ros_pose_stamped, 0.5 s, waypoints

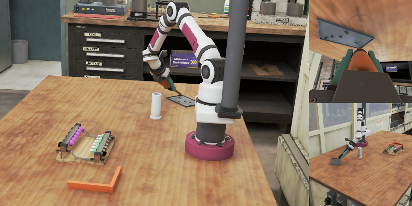R 152 -520 72, -36 -60 -71, 86 -50 -1, 32. Camera 150 1472 652, 3 -95 -31, -100 -5 5
pose: {position: {x: 0.1525, y: -0.5202, z: 0.0724}, orientation: {x: 0.801, y: 0.463, z: -0.332, w: 0.183}}
gripper: {position: 0.0324}

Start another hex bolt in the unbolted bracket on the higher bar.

pose: {position: {x: 0.1547, y: -0.5235, z: 0.0579}, orientation: {x: 0.791, y: 0.453, z: -0.359, w: 0.201}}
gripper: {position: 0.0000}
